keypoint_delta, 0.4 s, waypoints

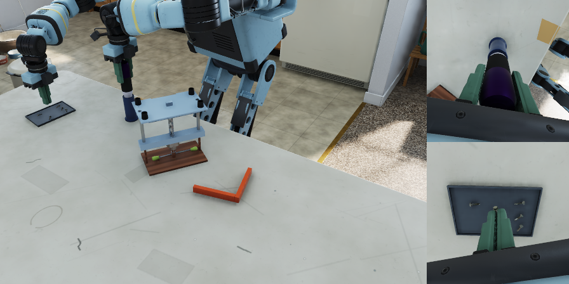R -606 712 1259, -1 100 0, 48 1 88, 2. L -301 597 1210, 0 100 0, 50 0 87, 37. Base. Camera 762, -1 58 81, 100 1 0

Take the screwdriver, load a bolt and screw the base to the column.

R567477481469497508455497504 L502459500481499469518499532 B500500500
